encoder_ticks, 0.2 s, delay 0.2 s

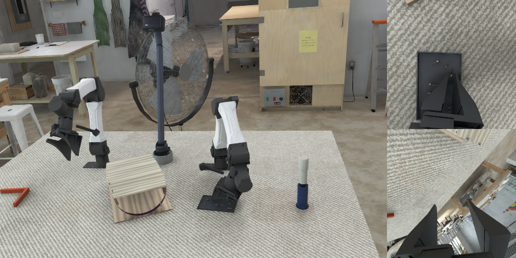R joints 3 -13 103 45 85 40, 409 -240 227, 70 12 -71, 37 78 50, 69. L joints -20 25 107 63 70 53, 348 306 20, -10 -39 -91, -97 26 0, 14. Camera 1657 535 852, -91 -20 -37, -18 98 -8
2078,1898,3222,2561,3012,2501,69,1826,2327,3261,2764,2848,2651,14

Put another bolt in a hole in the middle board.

2078,1898,3222,2561,3012,2501,69,1825,2330,3266,2757,2848,2652,11
